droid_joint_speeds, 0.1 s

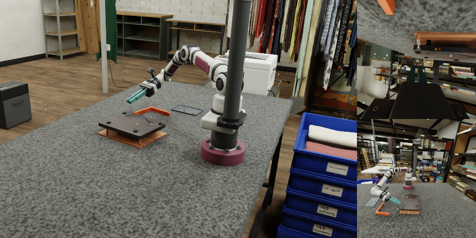R joints 40 73 55 26 111 11, 490 -126 109, 32 88 -36, -94 34 -2, 6. Camera -286 1144 587, 36 -86 -36, -92 -40 4

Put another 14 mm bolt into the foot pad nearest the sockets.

[-0.09, 0.32, -0.27, 0.13, 0.16, -0.03, 0.92]
